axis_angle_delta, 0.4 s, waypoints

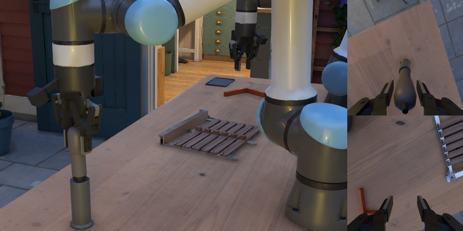R 416 -312 170, 0 1 -100, 51 86 1, 50. L 512 650 185, 0 2 -100, 92 -39 -1, 48. Camera 13 1418 513, 35 -89 -29, -93 -37 1

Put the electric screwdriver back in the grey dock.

right position: 0.0 0.0 0.0
left position: 0.1 0.0 0.2; rotation: -0.04 -1.00 0.09 0.1; gripper: 6.2
